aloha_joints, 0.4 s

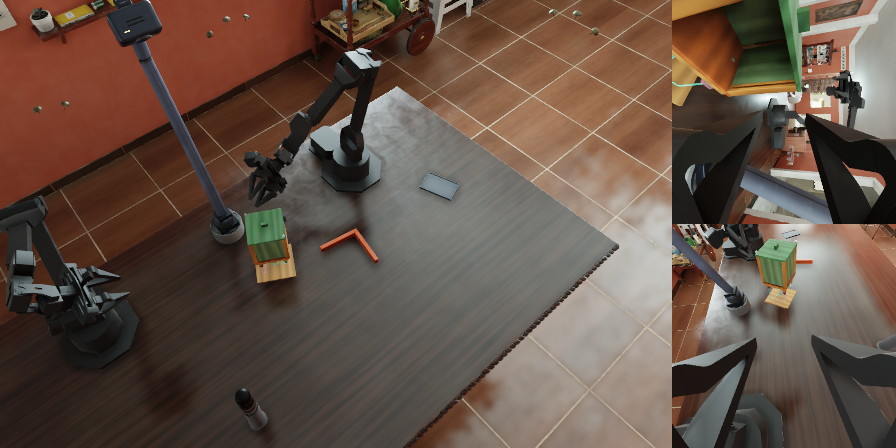R joints -13 -44 122 51 105 -87, 192 -344 313, 3 76 -65, 100 -5 0, 50. L joints 100 -14 145 51 -39 43, 93 74 195, 34 -92 -21, -9 -25 96, 39. Camera 941 -272 1317, -46 34 -82, 63 77 -3
[1.740, -0.243, 2.529, 0.884, -0.683, 0.756, 0.59, -0.222, -0.768, 2.134, 0.884, 1.836, -1.522, 0.76]

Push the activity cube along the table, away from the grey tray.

[1.825, -0.084, 2.588, 1.030, -1.018, 0.959, 0.54, -0.222, -0.768, 2.134, 0.884, 1.836, -1.522, 0.77]
